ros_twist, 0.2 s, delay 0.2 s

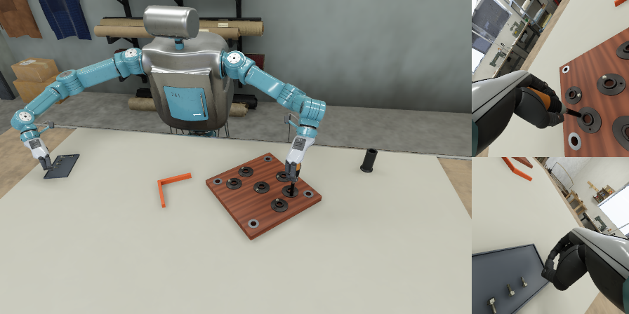R 623 -438 792, 12 8 -99, 68 72 14, 0, tips 18 40 105, 19 54 107, 7 45 64. L 623 527 891, 4 9 -100, -94 35 -1, 21, tips 16 -22 125, 25 -60 126, 6 -56 126. Base. Camera 1351 481 1550, -76 -16 -63, -18 98 -3

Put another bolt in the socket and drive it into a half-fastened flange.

right_twist: {linear: {x: -0.024, y: 0.181, z: 0.102}, angular: {x: 0.10, y: -0.65, z: 0.81}}
right_gripper: {position: 0.000}
right_thumb: {thumb_x: -0.002, thumb_y: -0.001, thumb_z: 0.006}
right_index: {index_x: 0.000, index_y: 0.000, index_z: 0.000}
right_middle: {middle_x: 0.000, middle_y: 0.000, middle_z: 0.000}
left_twist: {linear: {x: -0.002, y: -0.014, z: 0.094}, angular: {x: 0.00, y: 0.00, z: 0.00}}
left_gripper: {position: 0.005}
left_thumb: {thumb_x: 0.000, thumb_y: 0.000, thumb_z: 0.000}
left_index: {index_x: 0.000, index_y: 0.000, index_z: 0.000}
left_middle: {middle_x: 0.000, middle_y: 0.000, middle_z: 0.000}
cmd_vel: {linear: {x: 0.000, y: 0.000}, angular: {z: 0.00}}
